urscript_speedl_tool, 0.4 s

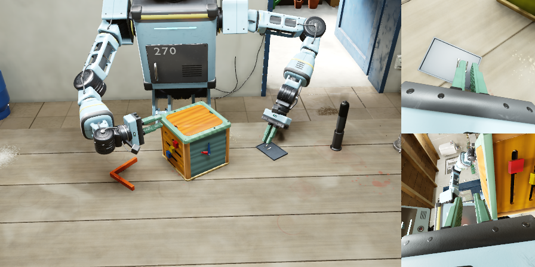R -168 806 1241, 84 -1 54, 1 100 1, 24. L 259 1013 1402, -41 81 -42, -71 0 70, 11. Base. Camera 1049, -1 57 82, 100 2 0

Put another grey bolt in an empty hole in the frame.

speedl(in_tool([0.000, 0.000, 0.000, 0.00, 0.00, 0.00]), a=5) # right
rq_move(200) # right
speedl(in_tool([-0.005, -0.002, 0.003, -0.01, 0.00, 0.02]), a=5) # left
rq_move(206) # left
set_base([0.000, 0.000, 0.000])
